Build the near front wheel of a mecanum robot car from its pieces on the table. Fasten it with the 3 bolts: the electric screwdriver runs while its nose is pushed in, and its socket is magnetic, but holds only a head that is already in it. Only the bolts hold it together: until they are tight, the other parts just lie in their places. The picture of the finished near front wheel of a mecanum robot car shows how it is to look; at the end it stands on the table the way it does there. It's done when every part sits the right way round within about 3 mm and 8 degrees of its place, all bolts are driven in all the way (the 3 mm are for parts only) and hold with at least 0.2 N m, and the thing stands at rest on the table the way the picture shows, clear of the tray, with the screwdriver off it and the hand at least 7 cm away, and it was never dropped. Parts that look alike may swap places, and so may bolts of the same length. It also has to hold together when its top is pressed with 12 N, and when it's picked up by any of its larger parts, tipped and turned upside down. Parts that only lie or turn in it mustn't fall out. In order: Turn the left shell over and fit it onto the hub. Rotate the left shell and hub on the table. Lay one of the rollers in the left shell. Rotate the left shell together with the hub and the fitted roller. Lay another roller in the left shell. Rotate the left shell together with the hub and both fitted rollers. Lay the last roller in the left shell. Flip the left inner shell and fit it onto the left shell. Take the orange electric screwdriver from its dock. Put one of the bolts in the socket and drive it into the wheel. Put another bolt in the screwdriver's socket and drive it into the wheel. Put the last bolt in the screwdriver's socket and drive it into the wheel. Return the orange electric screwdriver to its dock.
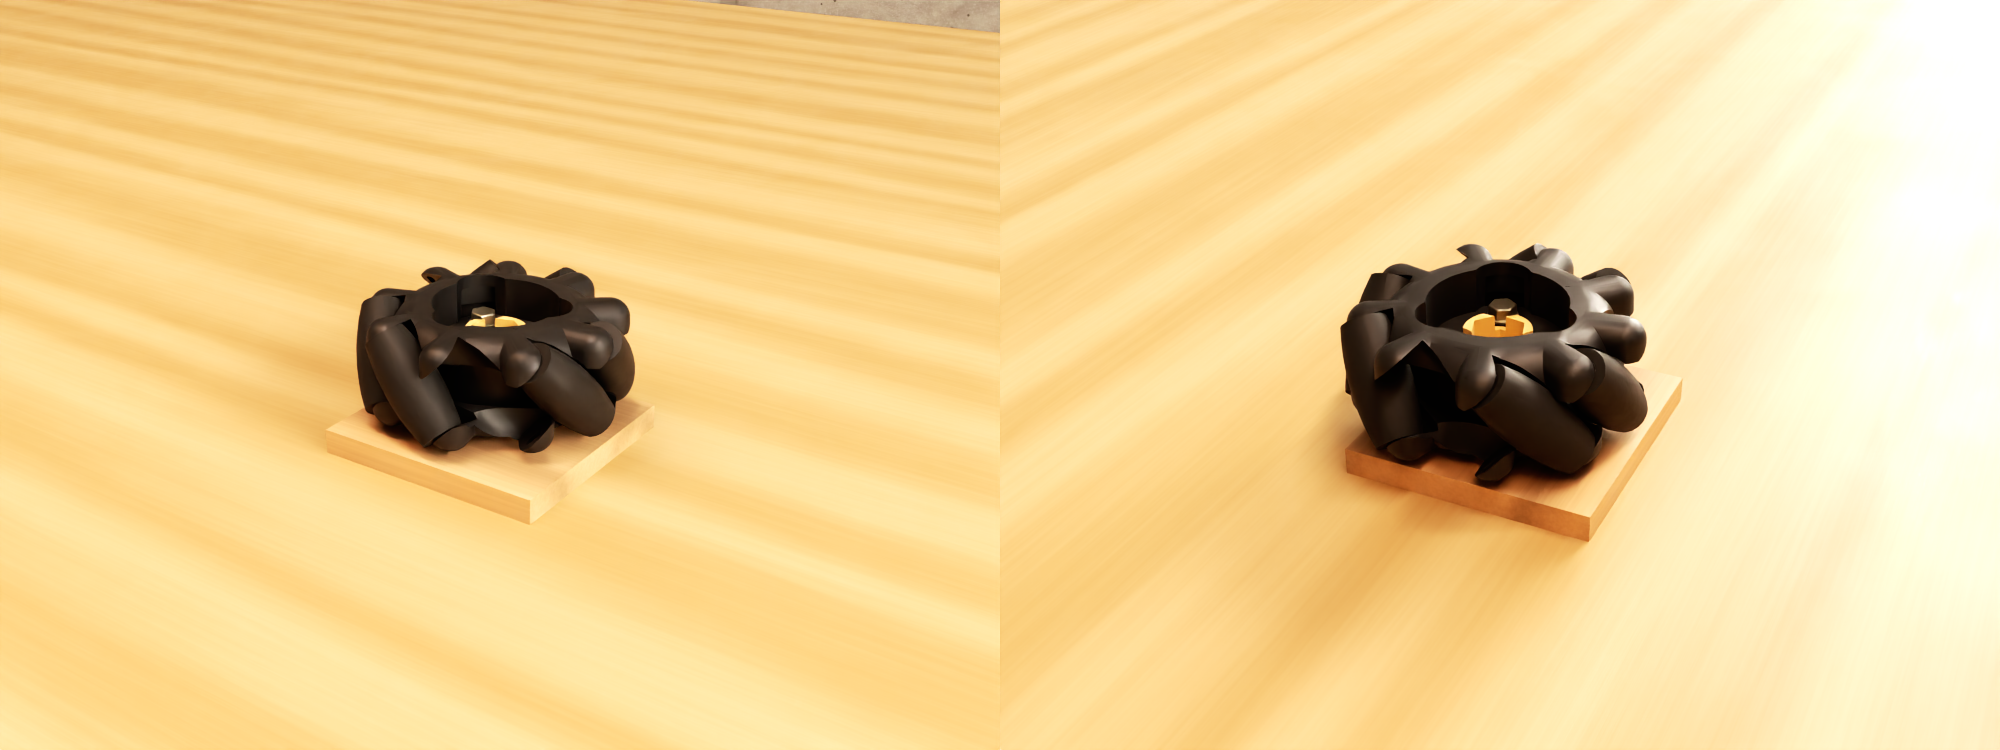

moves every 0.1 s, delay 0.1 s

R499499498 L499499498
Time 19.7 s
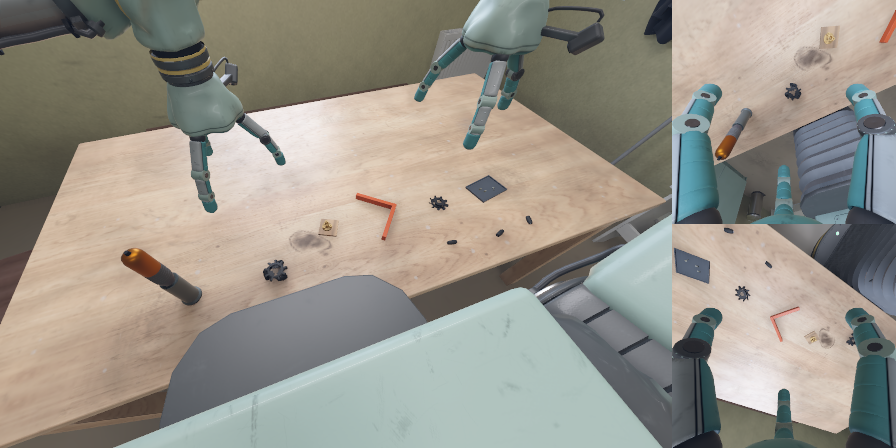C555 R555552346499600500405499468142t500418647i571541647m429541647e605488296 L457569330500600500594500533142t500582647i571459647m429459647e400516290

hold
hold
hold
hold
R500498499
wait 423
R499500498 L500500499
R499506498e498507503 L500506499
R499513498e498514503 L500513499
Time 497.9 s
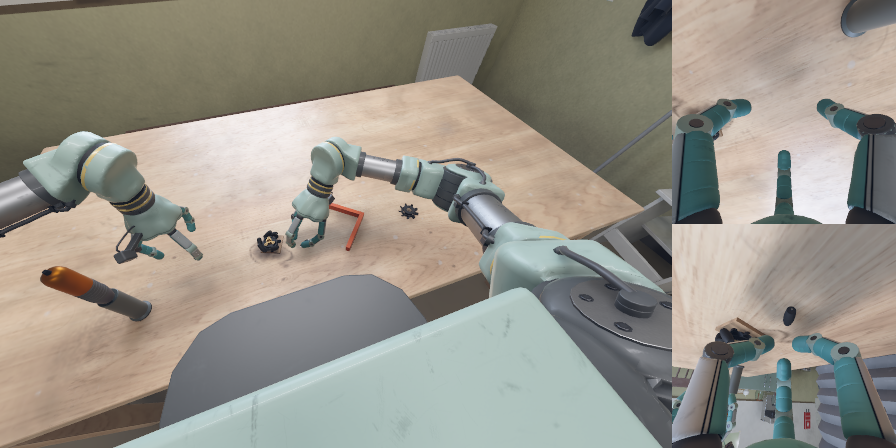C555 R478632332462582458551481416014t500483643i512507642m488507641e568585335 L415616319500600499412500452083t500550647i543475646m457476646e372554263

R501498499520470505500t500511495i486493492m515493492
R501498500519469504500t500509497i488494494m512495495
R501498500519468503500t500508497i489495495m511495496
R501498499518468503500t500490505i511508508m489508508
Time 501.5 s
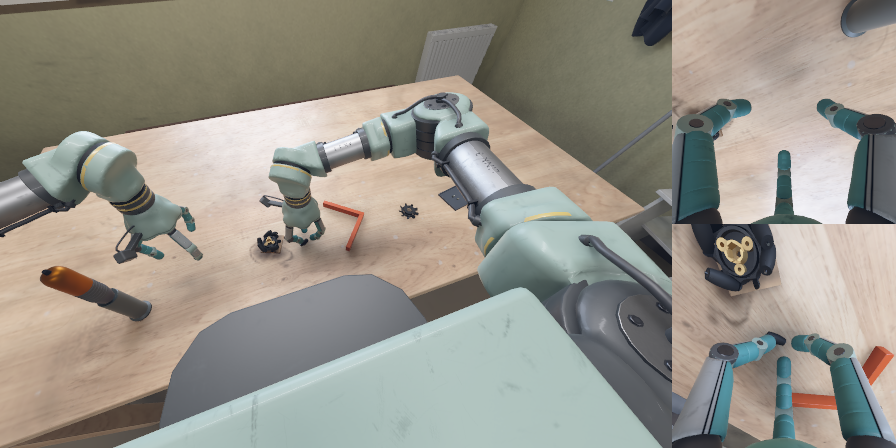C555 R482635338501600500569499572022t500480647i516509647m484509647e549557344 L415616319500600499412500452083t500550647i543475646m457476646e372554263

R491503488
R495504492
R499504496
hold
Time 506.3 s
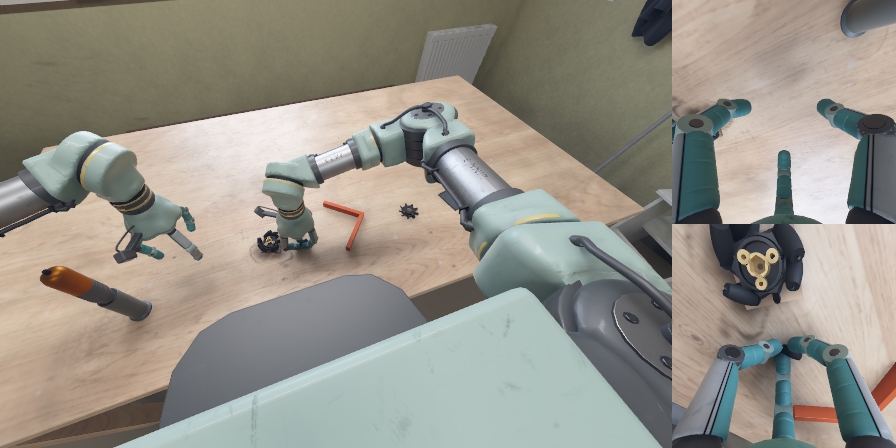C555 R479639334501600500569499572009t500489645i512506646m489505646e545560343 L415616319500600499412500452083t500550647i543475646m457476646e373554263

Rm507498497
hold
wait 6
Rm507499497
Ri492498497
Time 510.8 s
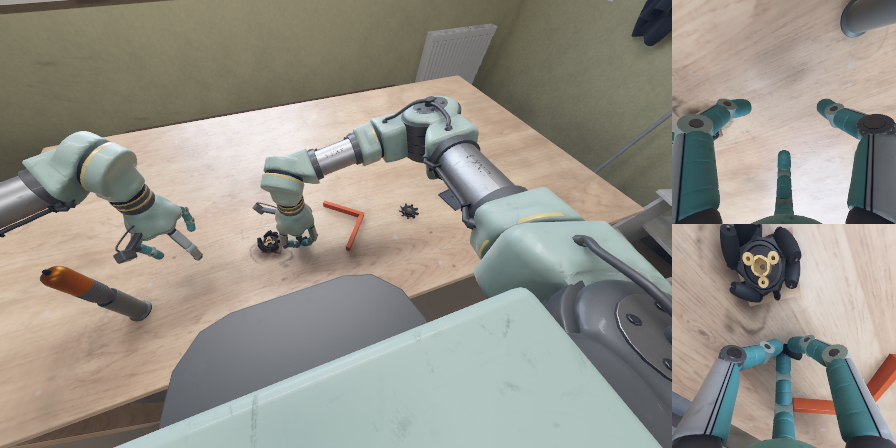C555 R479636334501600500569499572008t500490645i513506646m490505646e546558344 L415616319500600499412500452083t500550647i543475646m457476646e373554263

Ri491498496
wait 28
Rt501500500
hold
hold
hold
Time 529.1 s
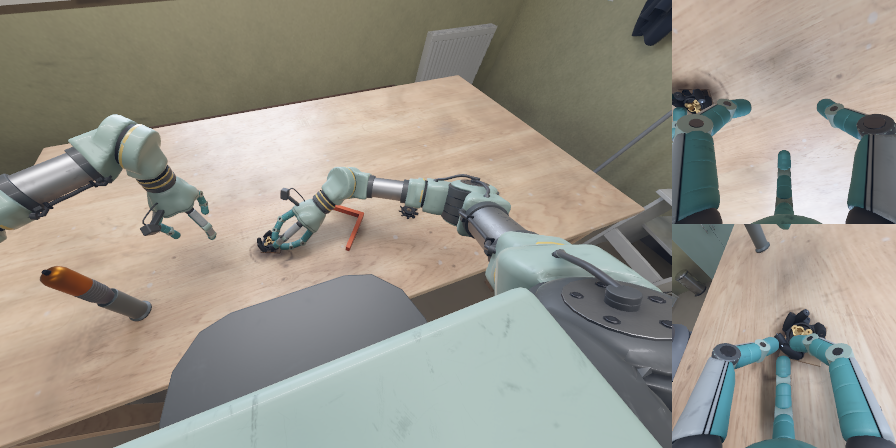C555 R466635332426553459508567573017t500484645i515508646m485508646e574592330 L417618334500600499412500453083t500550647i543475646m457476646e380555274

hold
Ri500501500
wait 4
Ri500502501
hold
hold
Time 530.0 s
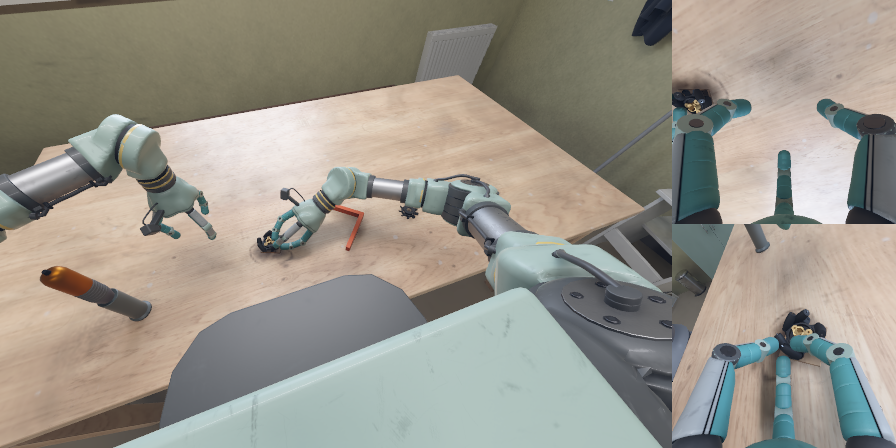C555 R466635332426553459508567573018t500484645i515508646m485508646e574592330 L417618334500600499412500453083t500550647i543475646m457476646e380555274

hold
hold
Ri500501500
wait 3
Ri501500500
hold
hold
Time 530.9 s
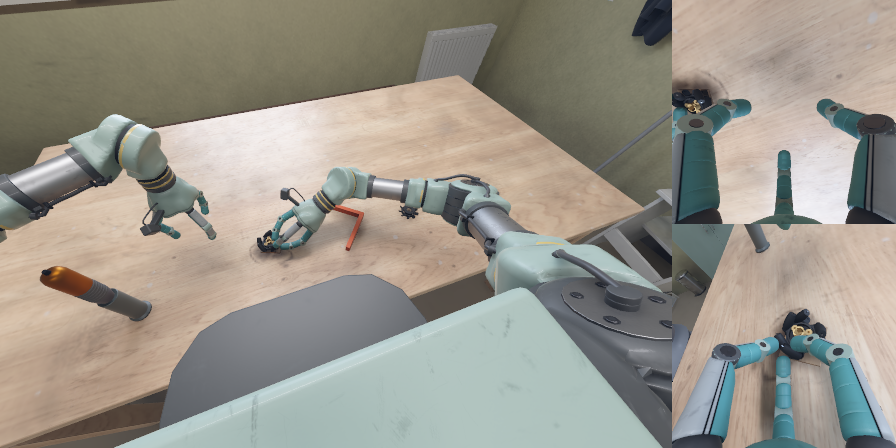C555 R466635332426553459508567574018t500484645i515508646m485508646e574592330 L417618334500600499412500453083t500550647i543475646m457476646e380555274

hold
Ri500501500
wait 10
Ri500501501
hold
hold
hold
hold
hold
hold
Ri499501499
hold
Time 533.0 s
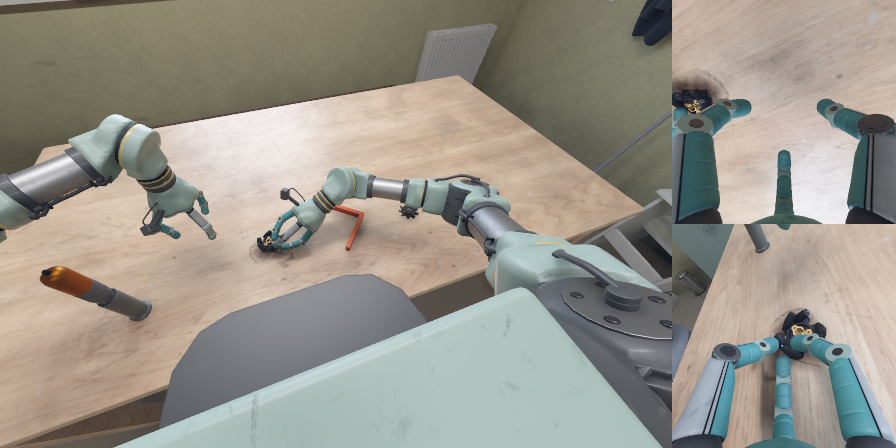C555 R466635332426553459508567573018t500484645i516508647m485508646e574592330 L417618334500600499412500453083t500550647i543475646m457476646e380555274

hold
Ri500501500
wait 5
Ri501501500
hold
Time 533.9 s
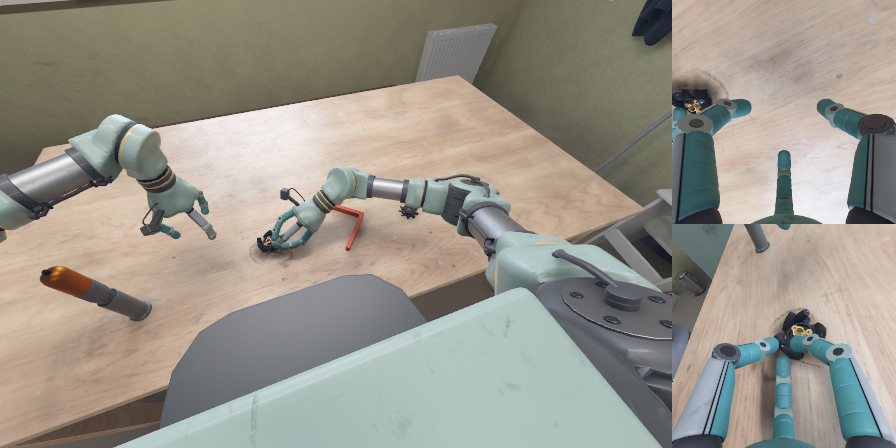C555 R466635332426553459508567573017t500484645i515508646m485508646e574592330 L417618334500600499412500453083t500550647i543475646m457476646e380555274

Ri501501501
hold
hold
hold
hold
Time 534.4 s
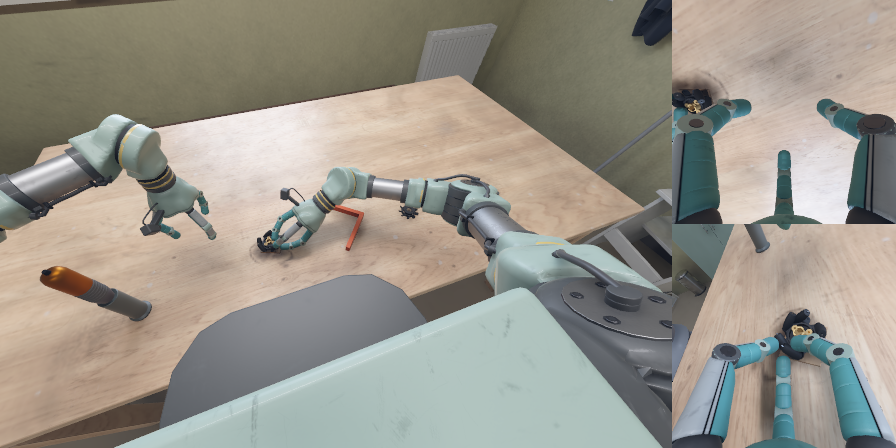C555 R466635332426553459508567573018t500484645i516509647m485508646e574592330 L417618334500600499412500453083t500550647i543475646m457476646e380555274

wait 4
Ri499500500 L500498497
R502498500 L498497488
R504496501500500499500 L494496475
R506493502 L489494457
R508490503 L487493447
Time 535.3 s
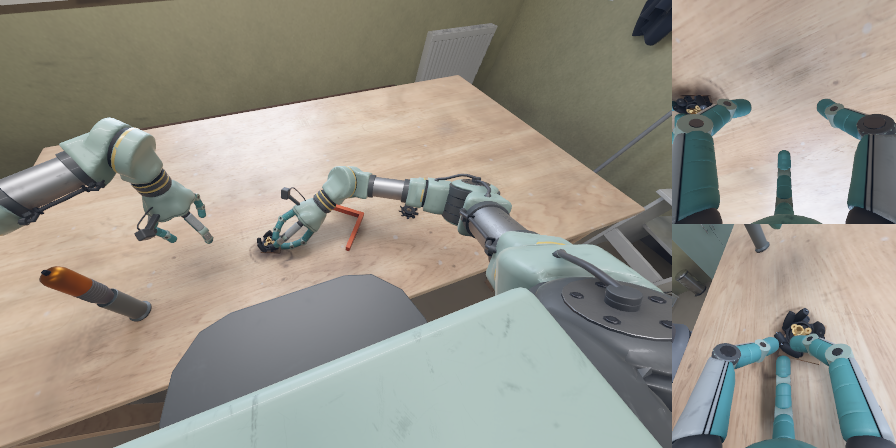C555 R466634333426554459508567573017t500484645i515508646m485508646e574592330 L416618329500600499412500453083t500550647i543475646m457476646e378555272

R510487503t500499501 L488493449
R510483504t500498501m500501501 L491495461
R510478505i501500500 L495497477
R509475505500500499500t500493500i506503500m495504500
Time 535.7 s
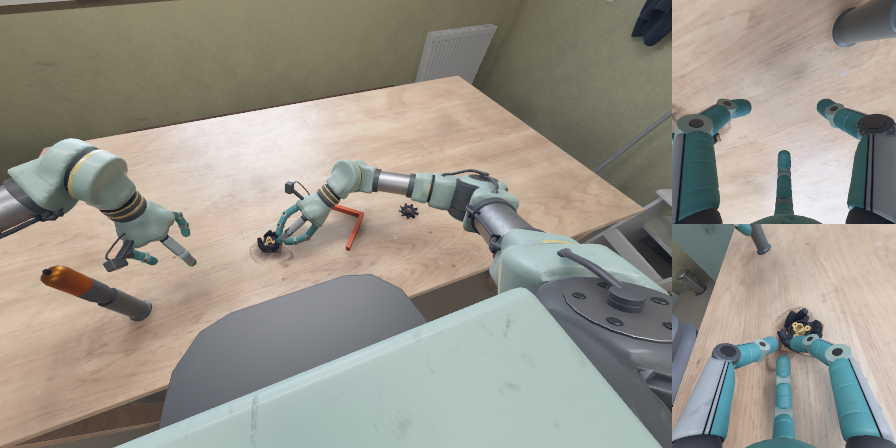C555 R469630334427554459509567574018t500483646i515508647m485508646e577590331 L412616314500600500412500453083t500550647i543475646m457476646e370554259

R506474504501501495500t500485500i513508500m488508500
R503478503503502488500t500478500i519511500m481511500 L501498499
R497487501506504479500t500474500i523514500m477513500
R492496500509506472500t500473500i524514500m475514500
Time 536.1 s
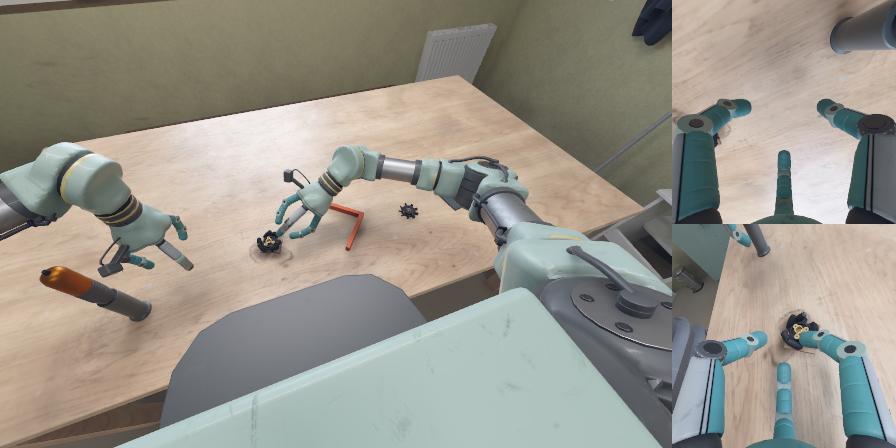C555 R471623336430561461515565575051t500466647i528516647m472516647e578583333 L412616313500600499412500453083t500550647i543475646m457476646e369554257

R489503499511507468500t500480500i518511500m481511500
R487506500512508466500t500489500
R487508500513510465500
R488508500514511465500
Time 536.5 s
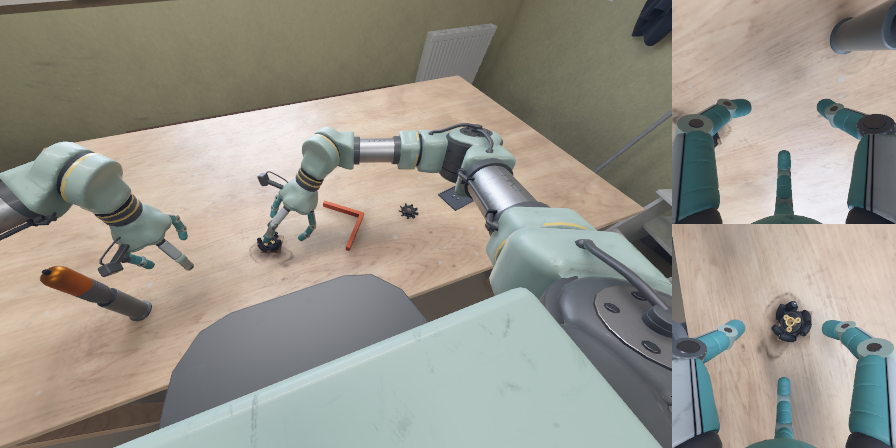C555 R468625336455585474541546579098t500443647i549529647m451528647e567570341 L412616313500600499412500453083t500550647i543475646m457476646e369554257

R488509500516511466500
R489509500515510469500
R491510499513508475500
R494511499509506482500
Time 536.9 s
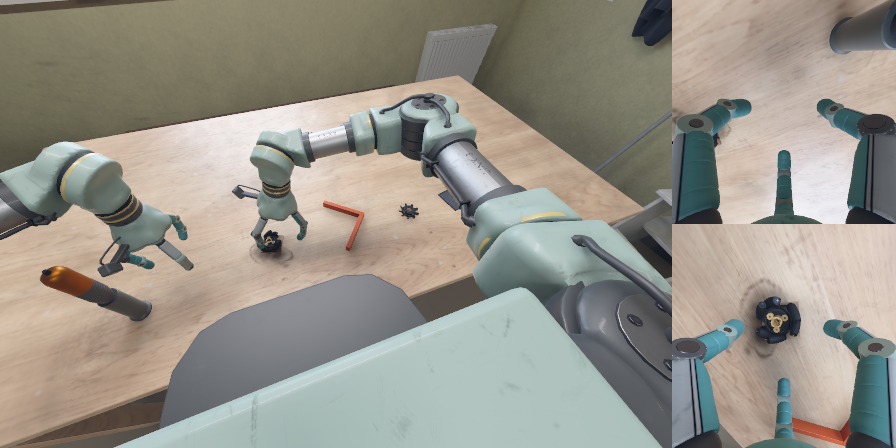C555 R465629337488599493562513578100t500442647i550529647m450529647e544557344 L412616313500600499412500453083t500550647i543475646m457476646e370554257

R497510499506503490500
R500508500503501495500
hold
R501502499
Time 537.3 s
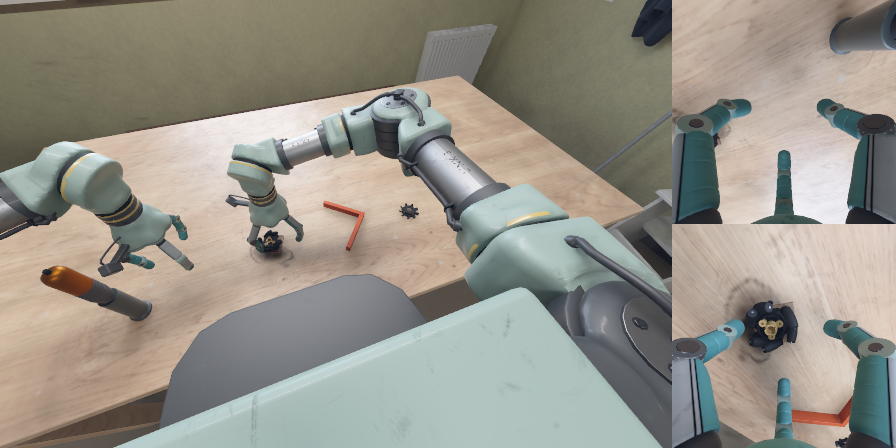C555 R464633337501600500566499575100t500442647i550529647m450529647e532554342 L412616313500600499412500453083t500550647i543475646m457476646e370554257

hold
hold
hold
hold
hold
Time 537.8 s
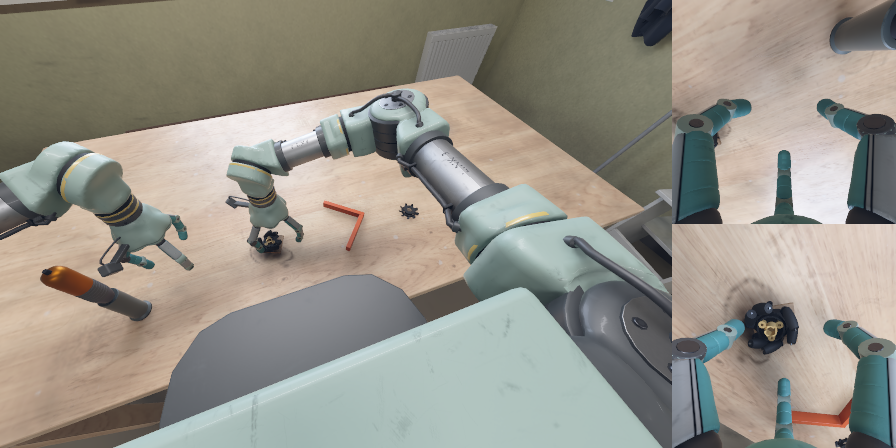C555 R464633337501600500565499576100t500442647i550529647m450529647e531554342 L412616313500600499412500453083t500550647i543475646m457476646e370554257

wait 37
R502499500
R503501501
R503502501
R503503502
R502501502
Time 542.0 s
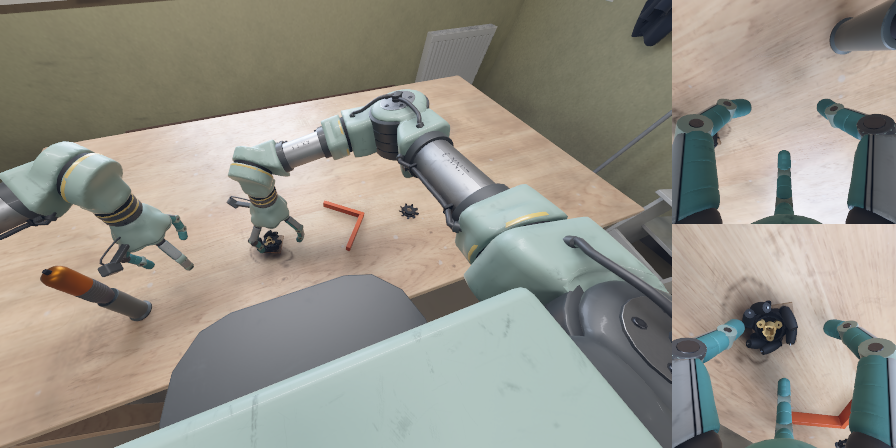C555 R464634338501600500565499576100t500442647i550529647m450529647e531555342 L412616313500600499412500453083t500550647i543475646m457476646e370554257

R503500503
R503499502
R503499502
R503498501
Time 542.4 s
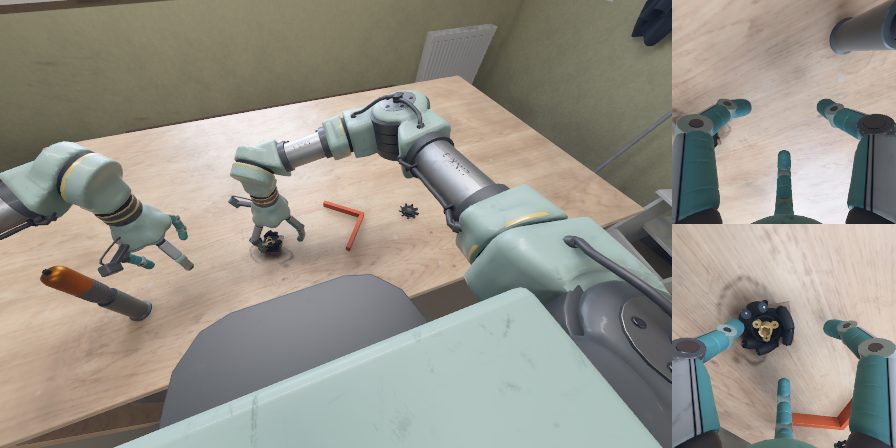C555 R465634339501600500565499576100t500442647i550529647m450529647e532555342 L412616313500600499412500453083t500550647i543475646m457476646e370554257

R503497500
R503497498
R503496498
R503496497
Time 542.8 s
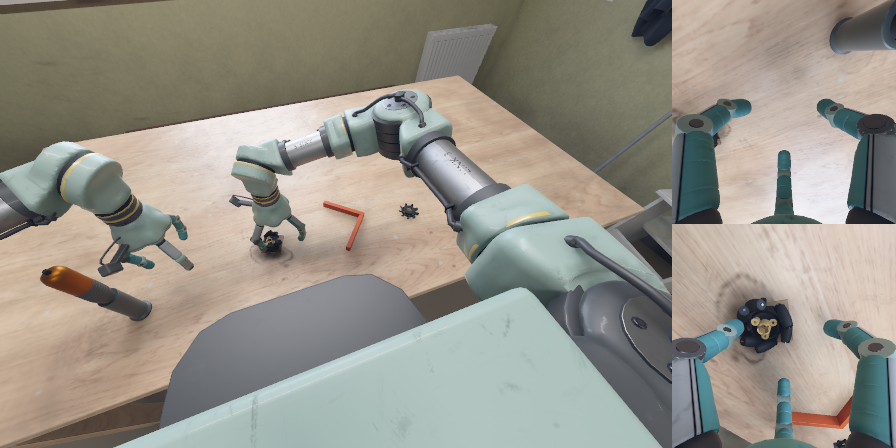C555 R465634339501600500565499576100t500442647i550529647m450529647e532555342 L412616313500600499412500453083t500550647i543475646m457476646e370554257

hold
hold
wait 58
R499500498
R497500497
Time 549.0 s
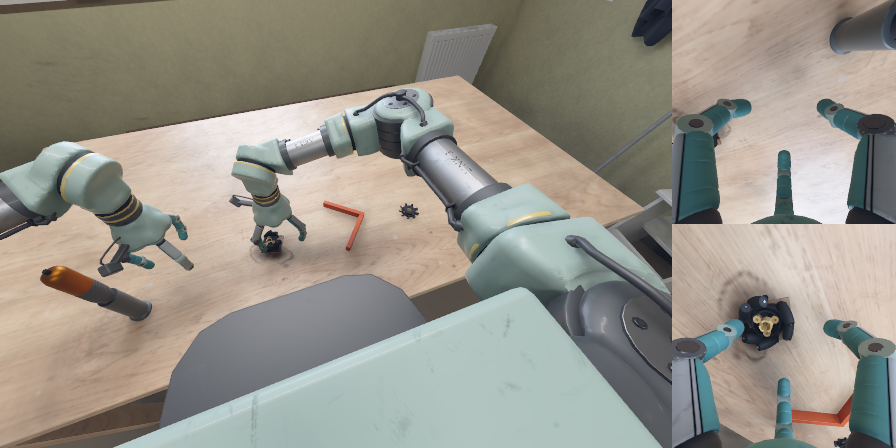C555 R466633338501600500565499576100t500442647i550529647m450529647e533554342 L412616313500600499412500453083t500550647i543475646m457476646e370554257

R496501498
R497501500
R499501501
R501500502
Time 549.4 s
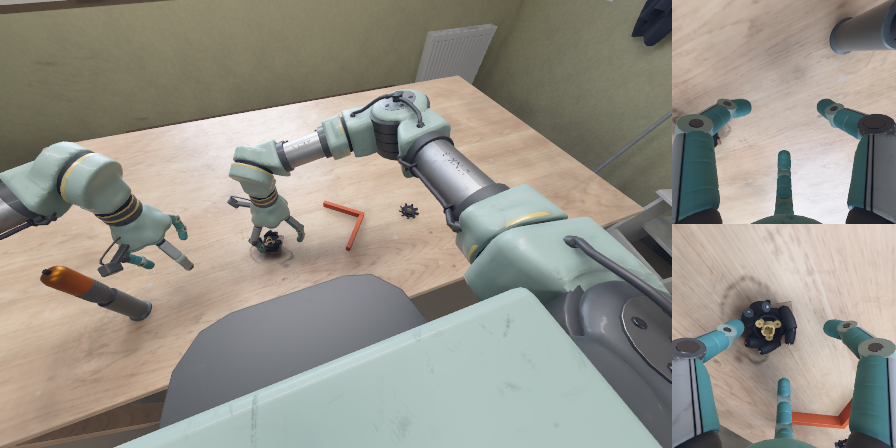C555 R464634338501600500565499576100t500442647i550529647m450529647e531555342 L412616313500600499412500453083t500550647i543475646m457476646e370554257

hold
R503499501
R503498499
R503497498
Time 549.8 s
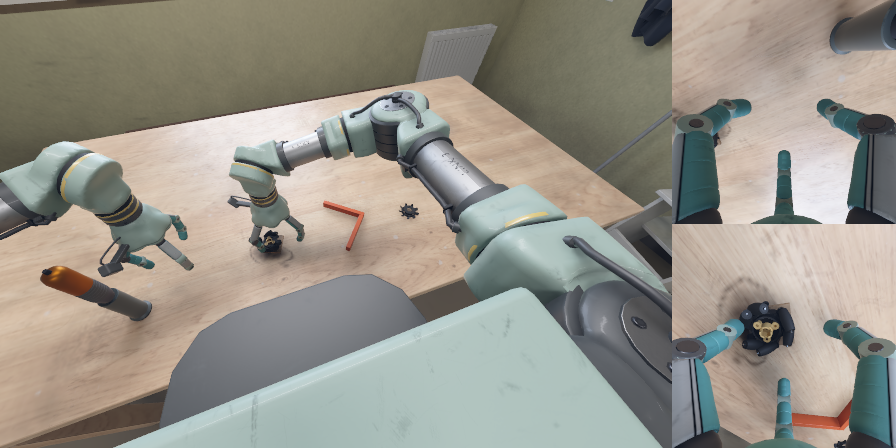C555 R464634338501600500565499576100t500442647i550529647m450529647e531555342 L412616313500600499412500453083t500550647i543475646m457476646e370554257

R503496497
R503496497
hold
hold
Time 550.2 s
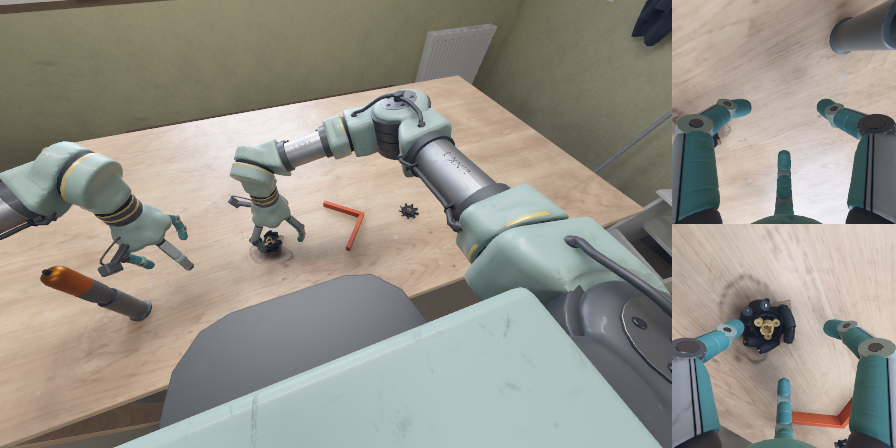C555 R465634338501600500565499576100t500442647i550529647m450529647e532555342 L412616313500600499412500453083t500550647i543475646m457476646e370554257

R501498499
hold
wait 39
R501497499
R501495499500501500500
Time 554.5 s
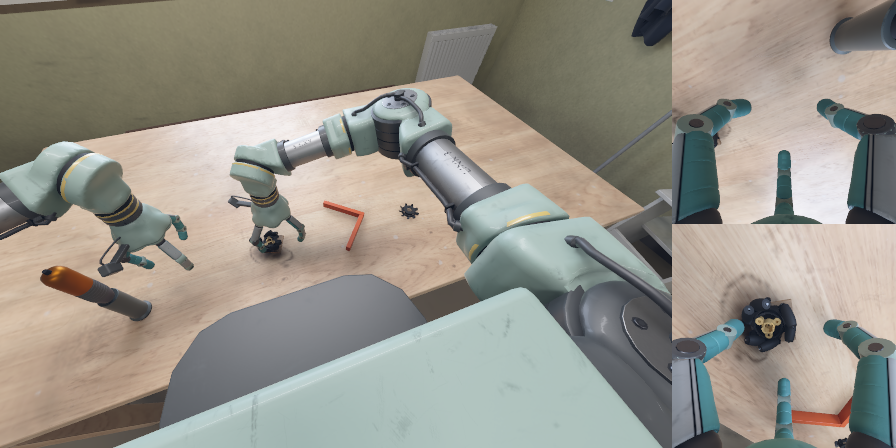C555 R465633338501600500565499576100t500442647i550529647m450529647e532554342 L412616313500600499412500453083t500550647i543475646m457476646e370554257

R501491499500504500500
R500489498500509500500
R499490497500517500500
R498493495500526500500
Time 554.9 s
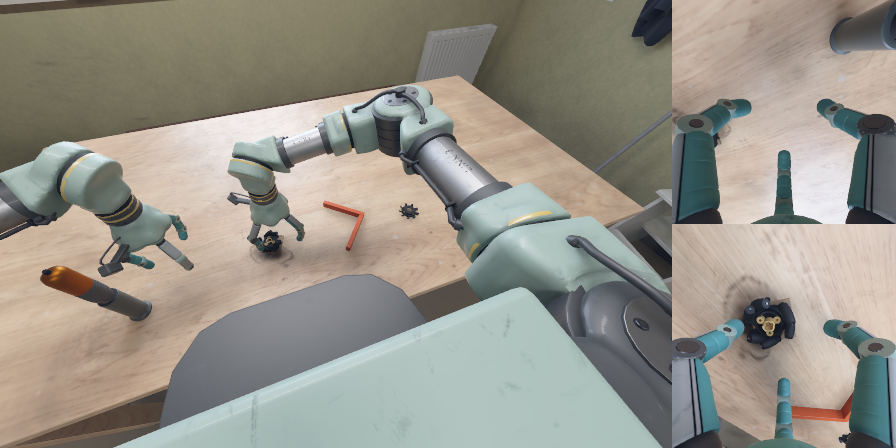C555 R465631337501600500570499572100t500442647i550529647m450529647e532553342 L412616313500600499412500453083t500550647i543475646m457476646e370554257

R497496494500532500500
R496498493500536500500e497513498
R496499493500537500500
R496499493500538500500
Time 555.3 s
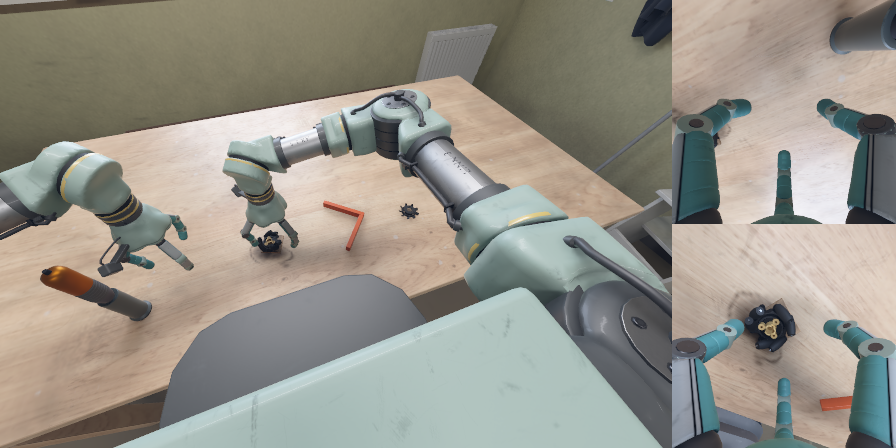C555 R463630336501600500591499542100t500442647i550529647m450529647e532555342 L412616313500600499412500453083t500550647i543475646m457476646e370554257

R496499494500538500500
R496498493501538500500
R496498493501538500500
R496499493500538500500
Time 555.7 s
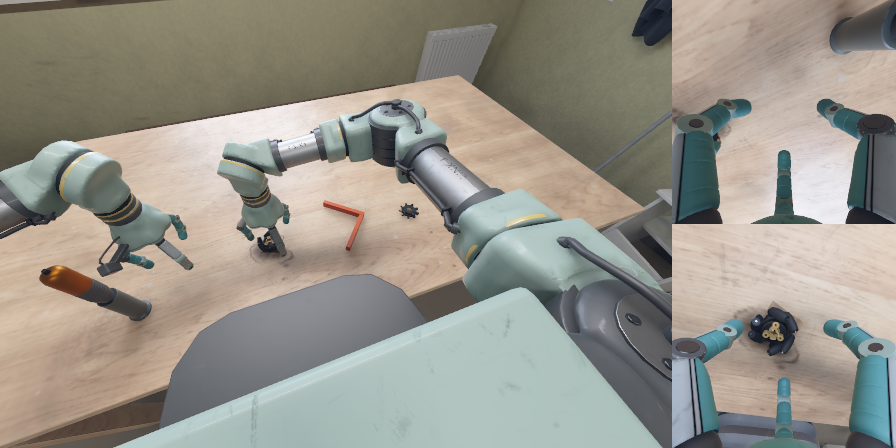C555 R462630334501600499600499499100t500442647i550529647m450529647e530558341 L412615313500600499412500453083t500550647i543475646m457476646e370554257

R496499493500538500500
R496499494500538501500
R496499493500538500500
R496499493500538500500e495515495
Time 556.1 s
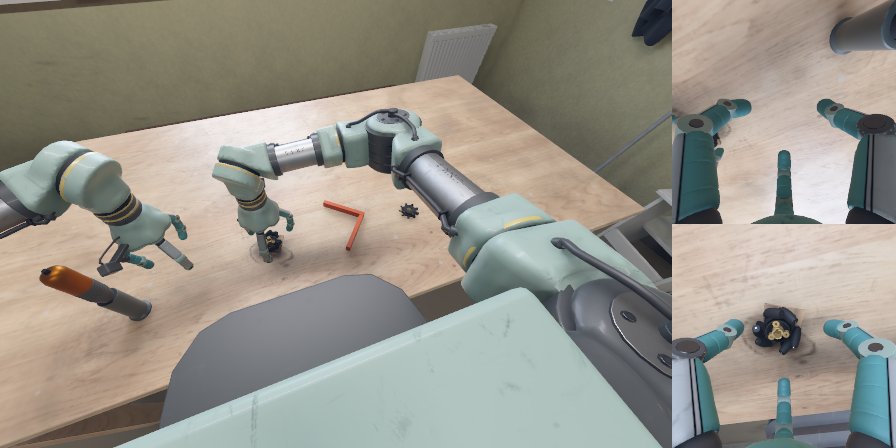C555 R460630332501600499590499457100t500442647i550529647m450529647e529561340 L412615313500600499412500453083t500550647i543475646m457476646e370554257

R496499493500538500500
R496499493501538500500
R496499493501537500500
R496500493500536500500
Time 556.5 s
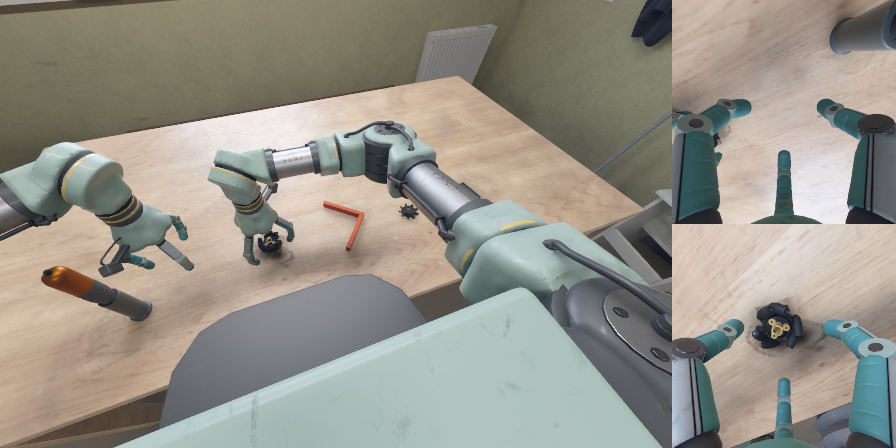C555 R458630330501600499563499422100t500442647i550529647m450529647e528567339 L412616313500600499412500453083t500550647i543475646m457476646e370554257

R497502494500531500500
R498506496500524500500
R499508497500515500500
R500508499
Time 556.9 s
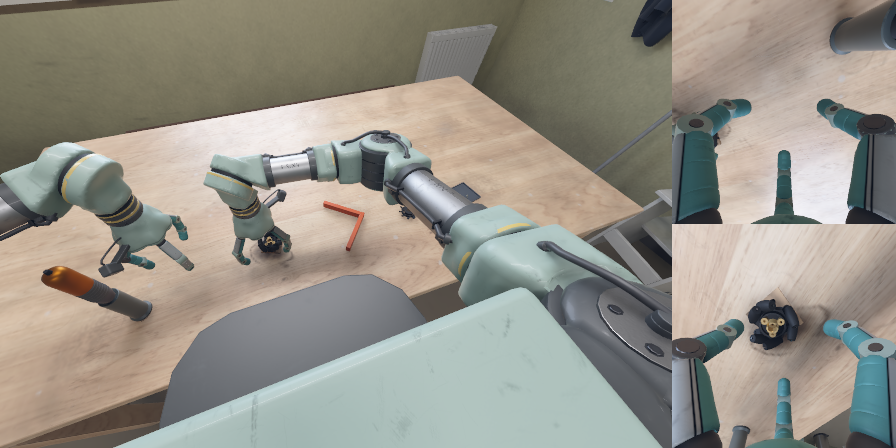C555 R457632328500600499533499406100t500442647i550529647m450529647e527570337 L412616313500600499412500453083t500550647i543475646m457476646e370554257

R500505499
R501502499
hold
hold
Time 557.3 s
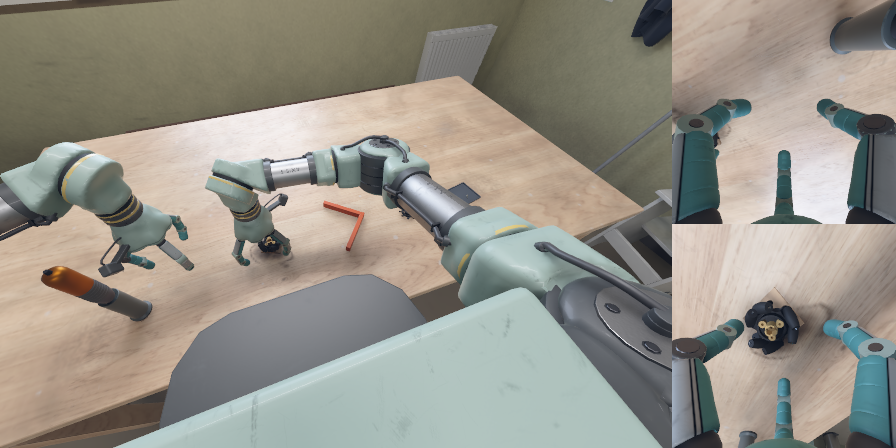C555 R457634328500600499529499404100t500442647i550529647m450529647e526572337 L412616313500600499412500453083t500550647i543475646m457476646e370554257

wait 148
R502499497
R502500496
R503501496
R503502498
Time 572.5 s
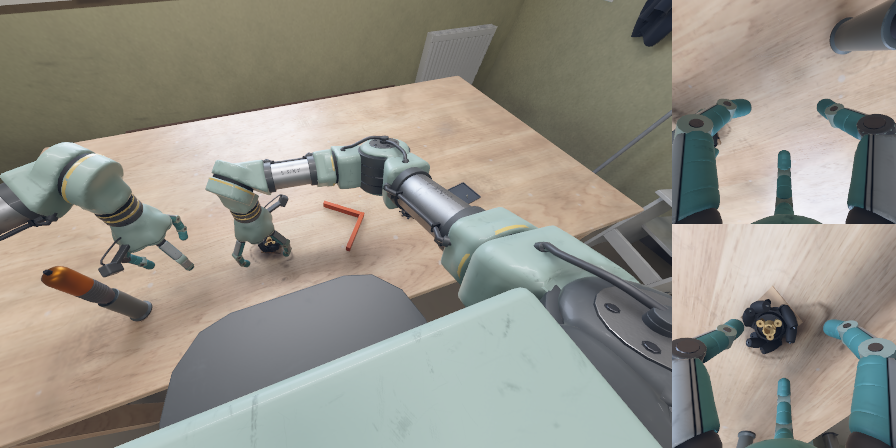C555 R457634327500600499530499405100t500442647i550529647m450529647e527573337 L412616313500600499412500453083t500550647i543475646m457476646e370554257

R503501499
R502500500
R501498500
R500497500
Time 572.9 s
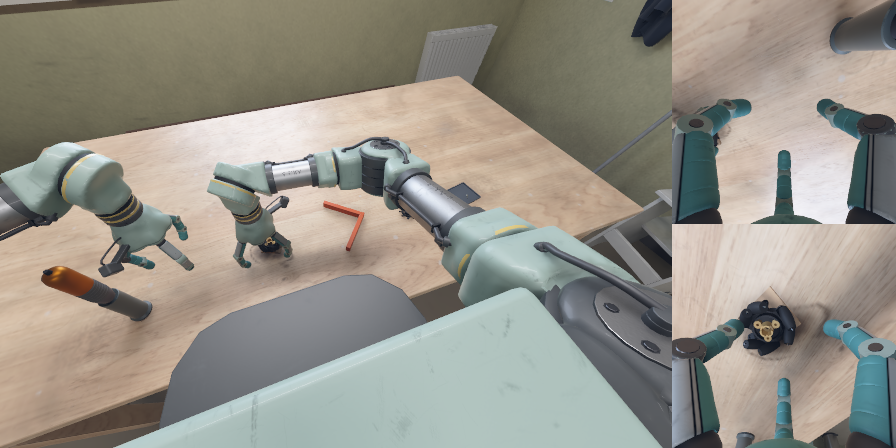C555 R457635327500600499530499405100t500442647i550529647m450529647e527573337 L412616313500600499412500453083t500550647i543475646m457476646e370554257

R499496500
R498496500
hold
hold
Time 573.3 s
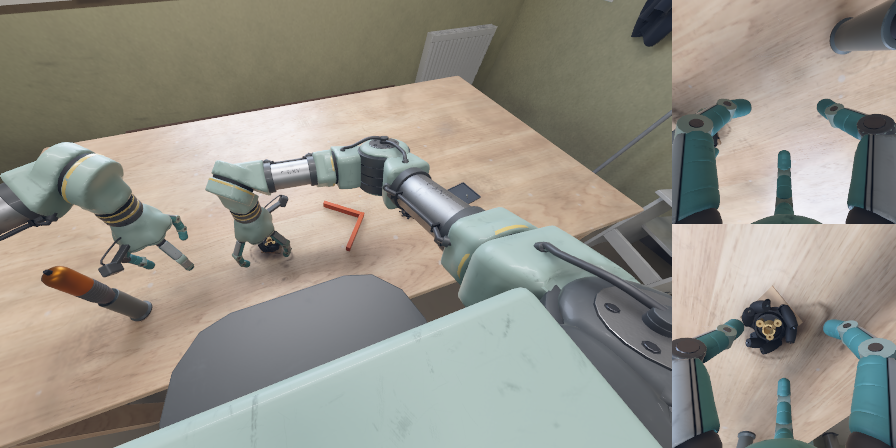C555 R457634327500600499530499404100t500442647i550529647m450529647e526573337 L412616313500600499412500453083t500550647i543475646m457476646e370554257

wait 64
R501497499
R501495499
R501492500500502500500
R501490501500507500500
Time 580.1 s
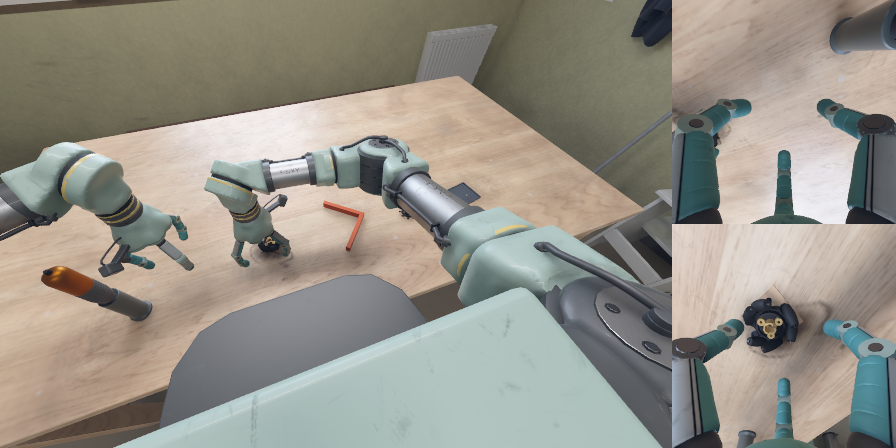C555 R456633327500600499530499405100t500442647i550529647m450529647e526572337 L412616313500600499412500453083t500550647i543475646m457476646e370554257

R501489502500514500500
R500492504500522500500
R500495505500529500500
R499497506501534500500e498503499
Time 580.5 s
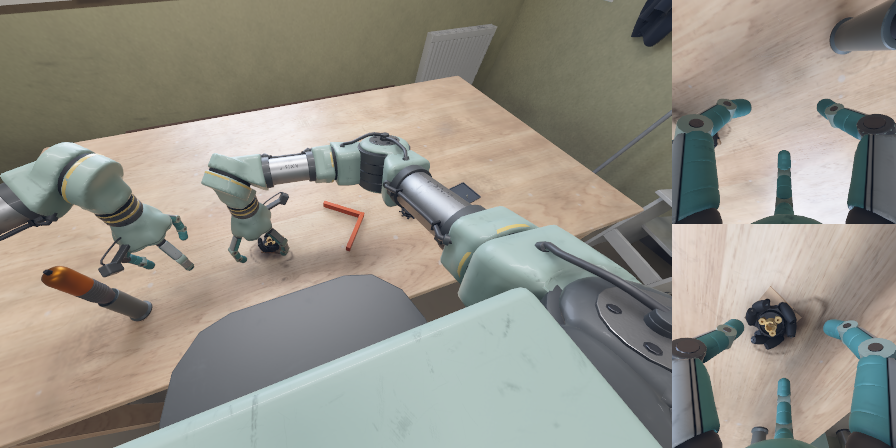C555 R456631328500600499517499401100t500442647i550529647m450529647e526571337 L412616313500600499412500453083t500550647i543475646m457476646e370554257

R499498506501537500500e498501499
R499498506501538500500e497498500
R499499506500538500500
R498499506500537500500e497498500
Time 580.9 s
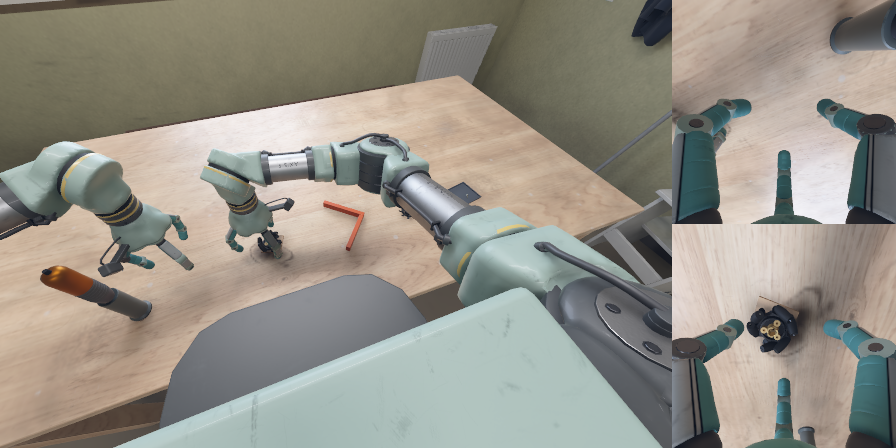C555 R455630330500600500476500403100t500442647i550529647m450529647e526572337 L412616313500600499412500453083t500550647i543475646m457476646e370554257

R498499506500537500500
R498498507500537501500
R499498506500538501500e498499499
R500499506500538500500
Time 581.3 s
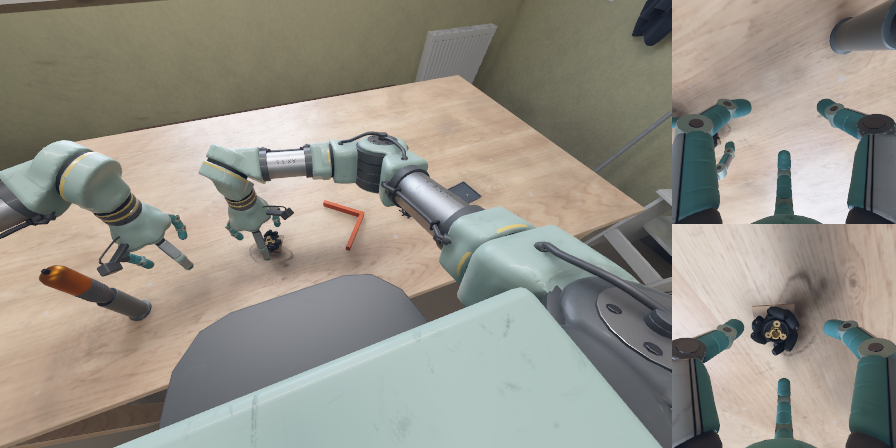C555 R450632333500600500438500422100t500442647i550529647m450529647e520574337 L408618313500600499412500453083t500550647i543475646m457476646e365556257

R499498507500537500500e497496499
R499499507500537500500e496497500
R499499507500537500500
R499499507500538500500
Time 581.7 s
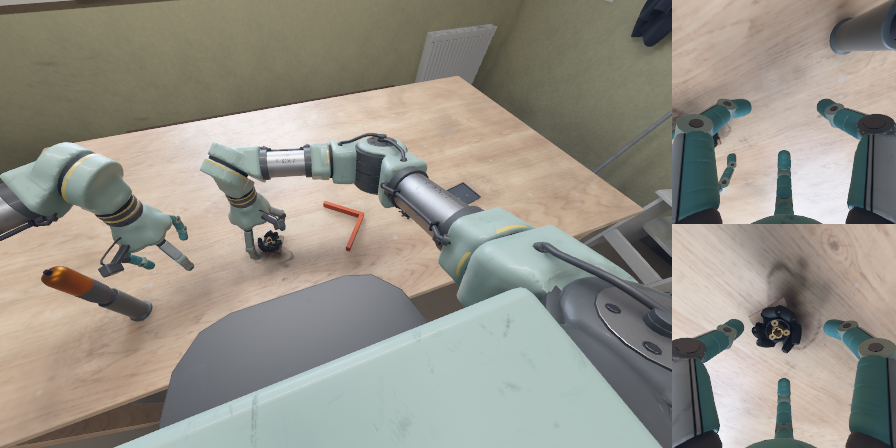C555 R454630335500600500411499455100t500442647i550529647m450529647e524571336 L412616313500600499412500453083t500550647i543475646m457476646e370554257

R499499506500537500500
R499499505500536500500
R499501505501533500500
R499504504501526500500
